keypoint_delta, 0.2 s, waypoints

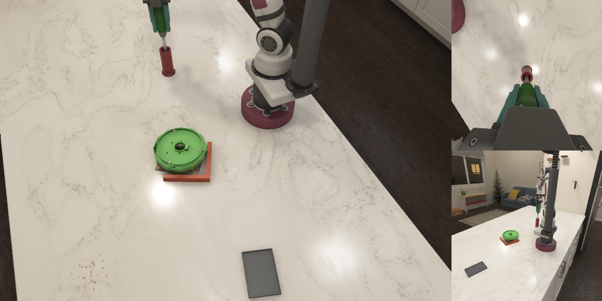R -208 756 1066, 0 100 0, -100 0 -5, 30. Camera 943, -1 80 61, 100 1 0

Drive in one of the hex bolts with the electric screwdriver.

R500490500470501498530501502
